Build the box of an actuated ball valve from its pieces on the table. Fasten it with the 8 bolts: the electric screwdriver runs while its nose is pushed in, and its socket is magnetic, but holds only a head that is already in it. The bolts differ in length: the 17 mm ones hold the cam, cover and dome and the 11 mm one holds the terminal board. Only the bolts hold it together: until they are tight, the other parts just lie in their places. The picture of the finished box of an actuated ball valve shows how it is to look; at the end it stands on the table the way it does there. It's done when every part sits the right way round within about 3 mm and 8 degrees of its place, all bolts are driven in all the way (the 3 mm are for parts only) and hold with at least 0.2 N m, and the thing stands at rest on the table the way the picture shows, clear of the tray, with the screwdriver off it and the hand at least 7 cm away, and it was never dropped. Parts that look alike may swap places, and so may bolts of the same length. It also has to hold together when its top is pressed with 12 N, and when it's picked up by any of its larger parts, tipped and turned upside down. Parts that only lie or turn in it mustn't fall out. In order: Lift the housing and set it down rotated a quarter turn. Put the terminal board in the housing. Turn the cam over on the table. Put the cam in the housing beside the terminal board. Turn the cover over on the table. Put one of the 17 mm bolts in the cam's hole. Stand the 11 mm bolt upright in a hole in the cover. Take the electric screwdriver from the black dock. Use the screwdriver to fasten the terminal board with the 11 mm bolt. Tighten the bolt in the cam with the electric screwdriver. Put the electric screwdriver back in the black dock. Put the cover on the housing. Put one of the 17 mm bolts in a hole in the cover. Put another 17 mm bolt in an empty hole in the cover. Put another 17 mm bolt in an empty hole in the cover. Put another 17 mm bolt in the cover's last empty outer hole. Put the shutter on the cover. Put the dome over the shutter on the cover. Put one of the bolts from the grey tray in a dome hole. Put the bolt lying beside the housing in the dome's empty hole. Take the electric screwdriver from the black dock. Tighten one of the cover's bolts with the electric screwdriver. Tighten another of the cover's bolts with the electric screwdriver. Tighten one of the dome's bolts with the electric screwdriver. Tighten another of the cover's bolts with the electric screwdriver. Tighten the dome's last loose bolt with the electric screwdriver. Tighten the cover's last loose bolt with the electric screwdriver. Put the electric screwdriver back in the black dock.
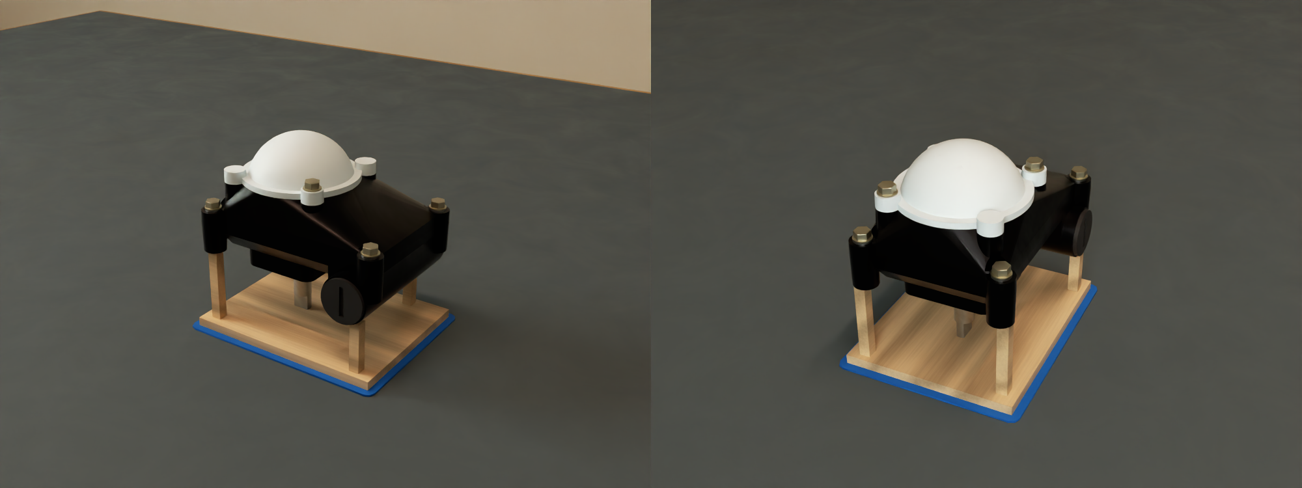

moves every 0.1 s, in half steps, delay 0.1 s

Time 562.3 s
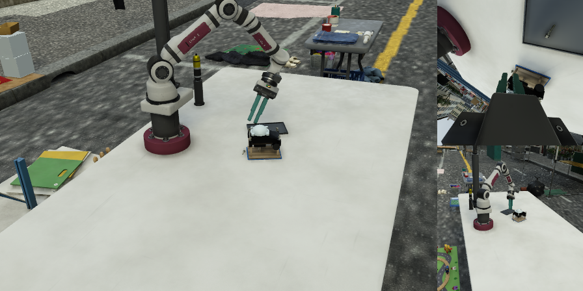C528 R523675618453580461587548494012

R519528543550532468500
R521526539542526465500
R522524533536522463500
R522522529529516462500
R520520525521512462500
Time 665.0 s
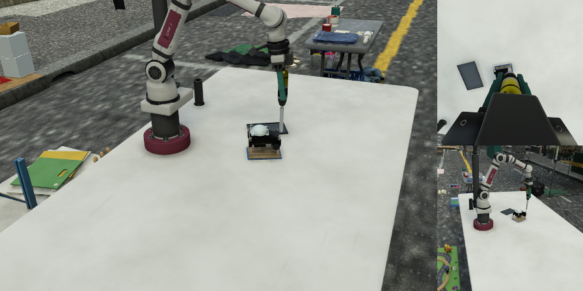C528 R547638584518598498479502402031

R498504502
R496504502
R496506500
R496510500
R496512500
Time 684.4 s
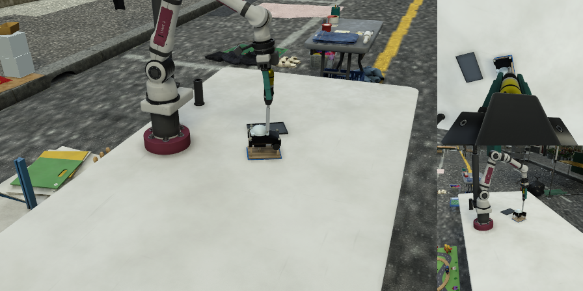C528 R536638586518598498479502402031

hold
R500506500
hold
hold
hold
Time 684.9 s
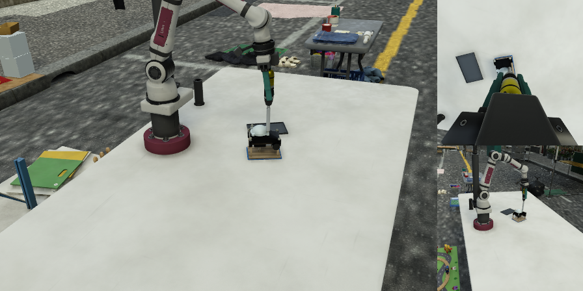C528 R537639586519598498479502402031

hold
hold
hold
hold
hold
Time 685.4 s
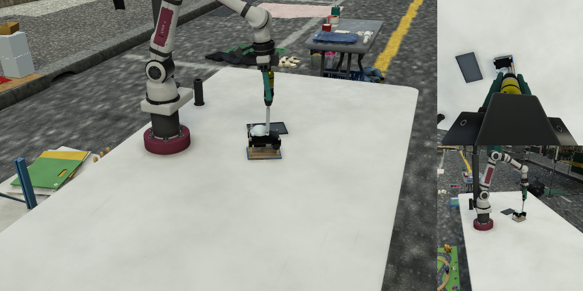C528 R536639586518598498479502402031

hold
R498504500
R498506500
R500506500
R500506500
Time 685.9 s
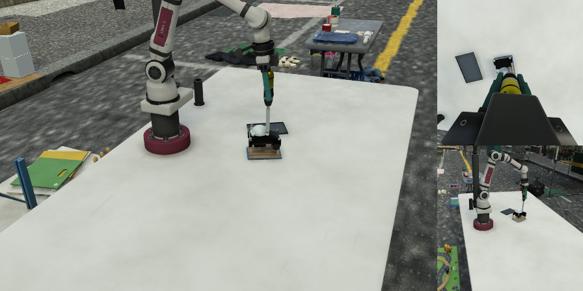C528 R536639586519598498479502402031

R500506500
hold
R500506500
hold
R500506500
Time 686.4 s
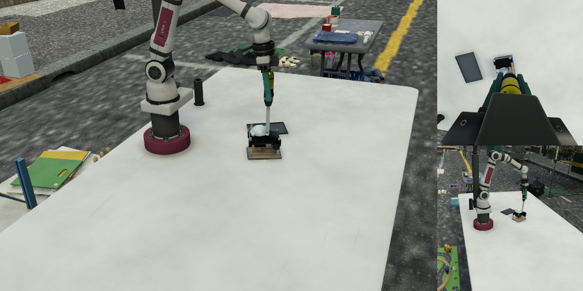C528 R536639586518598498479502402031

R500506500
hold
R500506500
hold
hold
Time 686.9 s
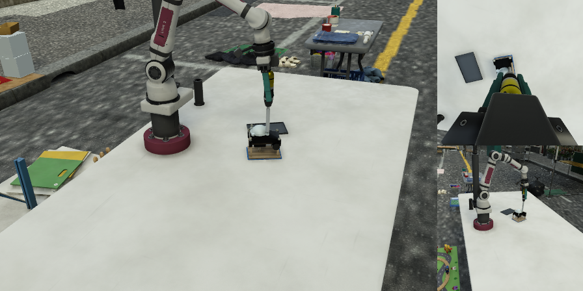C528 R536640586518598498479502402031

hold
hold
hold
hold
hold
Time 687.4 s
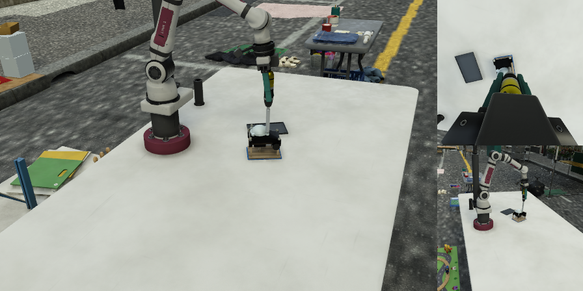C528 R536640586518598498479502402031

hold
hold
R500506500
R500508500
R500508500
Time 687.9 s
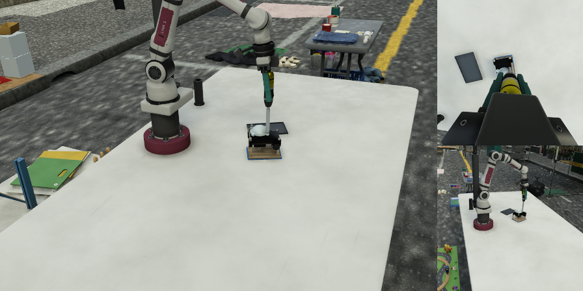C528 R536640586518598498479502402031

R500508500
hold
R498508500
hold
R500508500
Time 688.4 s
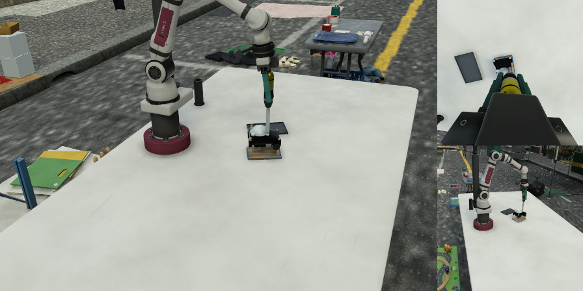C528 R536640586518598498479502402031

R500510500
hold
hold
hold
R500508500
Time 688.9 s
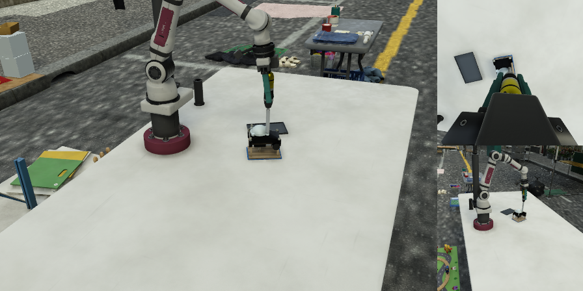C528 R536641586518598498479502402031

R500510500
hold
hold
hold
hold
